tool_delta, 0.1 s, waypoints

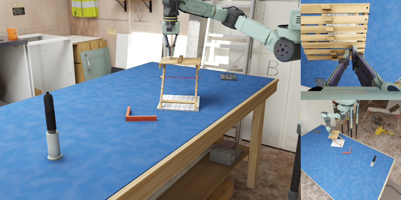R 97 294 1619, 0 100 0, -98 0 18, 5. Base. Camera 529, 0 32 95, 100 1 0

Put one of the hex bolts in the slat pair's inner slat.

R499503493500499496495 B500500500
